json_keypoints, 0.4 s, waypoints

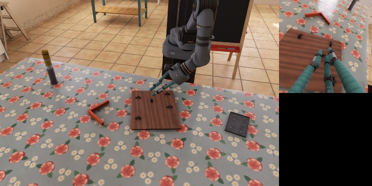R 496 -56 75, 19 -70 -69, -33 -71 63, 24. Base. Camera 1396 161 766, -76 -25 -60, -31 95 -1
{"arm": {"points": [473.5, 28.2, 157.5, 503.5, -40.3, 61.2, 489.2, -71.2, 88.6]}, "base": [0.0, 0.0, 0.000]}

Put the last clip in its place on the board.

{"arm": {"points": [479.2, 7.9, 169.7, 513.2, -45.4, 65.4, 481.9, -72.8, 78.3]}, "base": [0.0, 0.1, 0.000]}
